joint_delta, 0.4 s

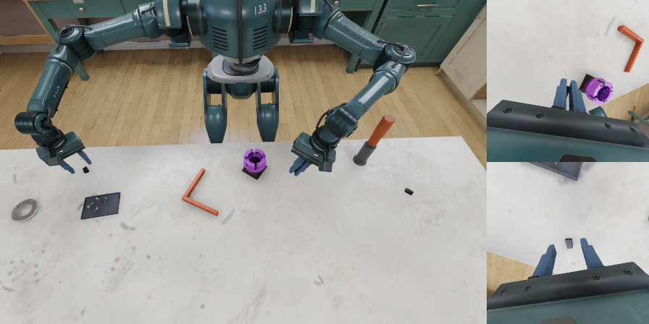R joints 63 77 -74 74 -93 79 -43, 422 -568 50, 0 0 -100, 62 -78 0, 47. L joints 80 47 -85 94 -84 70 22, 506 157 113, 6 -38 -92, -38 -86 33, 7. Torso joints 339. Base. Camera 881 -4 724, -56 0 -83, 3 100 -1

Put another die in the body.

R500500500501500500500500 L455533535570516455169493
